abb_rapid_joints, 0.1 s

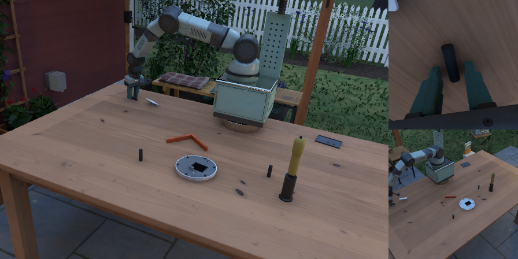R joints 77 71 -21 76 31 30 5, -4 -633 17, -6 -14 -99, 91 -40 0, 32. Camera 1514 310 696, -84 -31 -44, -38 92 8
MoveAbsJ [76.7,70.6,-20.8,76.0,30.7,30.5,5.3], vmax, fine, tool0;
g_MoveTo 31.6;

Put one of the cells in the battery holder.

MoveAbsJ [76.7,70.7,-20.9,76.0,30.7,30.5,5.3], vmax, fine, tool0;
g_MoveTo 23.6;
